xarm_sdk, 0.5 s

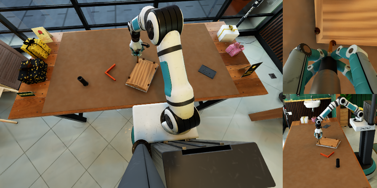R 673 153 132, 4 -4 -100, -16 99 -5, 20, tips 0 -22 144, 17 -7 141, 10 12 140, -11 13 142, -19 -7 143. Base. Camera 0 182 836, 38 -4 -92, -10 -100 0
arm.set_servo_cartesian([672.9, 152.6, 132.4, -177.3, 2.1, -170.4])
arm.set_gripper_position(108)
arm.move_thumb(0.0, -21.8, 143.6)
arm.move_index(17.0, -6.7, 141.2)
arm.move_middle(9.6, 12.0, 140.5)
arm.move_ring(-10.6, 13.3, 141.6)
arm.move_little(-18.8, -6.9, 142.6)
base.move(0.0, 0.0, 0.0)

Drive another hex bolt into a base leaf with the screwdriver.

arm.set_servo_cartesian([672.0, 152.9, 124.9, -177.3, 2.1, -170.5])
arm.set_gripper_position(29)
arm.move_thumb(-1.0, -3.0, 132.5)
arm.move_index(-5.0, -0.7, 126.2)
arm.move_middle(-1.5, -3.9, 127.7)
arm.move_ring(1.7, -5.7, 126.1)
arm.move_little(8.1, -1.9, 122.8)
base.move(0.0, -0.2, 0.0)
